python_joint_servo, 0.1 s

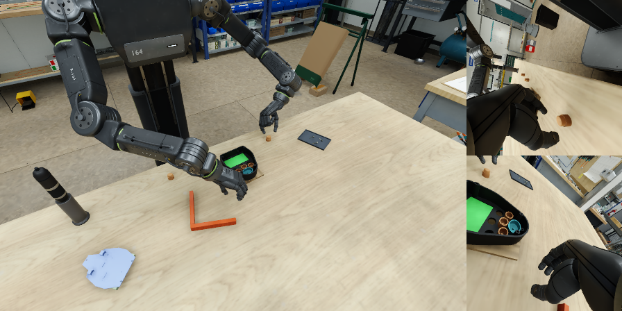R joints 47 10 -59 64 59 -54 -27, 562 41 44, 0 0 -100, 43 90 0, 24, tips 12 21 105, 18 58 105, 3 58 105, -11 58 103, -23 59 92. L joints -18 50 5 104 94 -67 -120, 374 316 48, 48 -13 -87, 26 96 0, 20, tips 12 -17 105, 13 -62 105, 5 -37 62, -9 -33 55, -18 -33 50. Torso joints 752. Base. Camera 943 -160 617, -63 34 -70, 49 87 -1
right.servo_j([0.818, 0.172, -1.024, 1.124, 1.027, -0.934, -0.466])
right.gripper.move(0.024)
right.move_thumb(0.012, 0.021, 0.105)
right.move_index(0.018, 0.058, 0.105)
right.move_middle(0.003, 0.058, 0.105)
right.move_ring(-0.011, 0.058, 0.103)
right.move_little(-0.023, 0.059, 0.092)
left.servo_j([-0.323, 0.872, 0.082, 1.816, 1.633, -1.171, -2.087])
left.gripper.move(0.020)
left.move_thumb(0.012, -0.017, 0.105)
left.move_index(0.013, -0.062, 0.105)
left.move_middle(0.005, -0.037, 0.062)
left.move_ring(-0.009, -0.033, 0.055)
left.move_little(-0.018, -0.033, 0.050)
torso.move(0.752)
base.move(0.000, 0.000, 0.000)

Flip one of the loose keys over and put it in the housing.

right.servo_j([0.818, 0.172, -1.024, 1.123, 1.027, -0.933, -0.467])
left.servo_j([-0.300, 0.860, 0.025, 1.754, 1.631, -1.140, -2.143])
left.gripper.move(0.021)
left.move_thumb(0.012, -0.016, 0.105)
left.move_index(0.013, -0.063, 0.105)
left.move_middle(0.005, -0.037, 0.063)
